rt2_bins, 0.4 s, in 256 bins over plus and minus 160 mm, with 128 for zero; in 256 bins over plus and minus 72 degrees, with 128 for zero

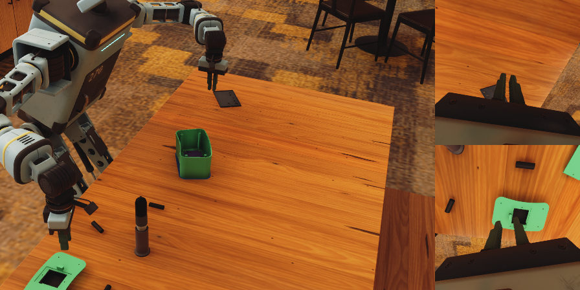R 369 -698 887, 1 0 -100, 36 -93 1, 25. L 449 281 912, 0 0 -100, -100 -1 0, 9. Base. Camera 1042 -1597 1923, -24 80 -55, 95 32 6

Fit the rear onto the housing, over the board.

0 114 113 86 128 128 96 204 128 128 128 128 128 128 233 128 128 128
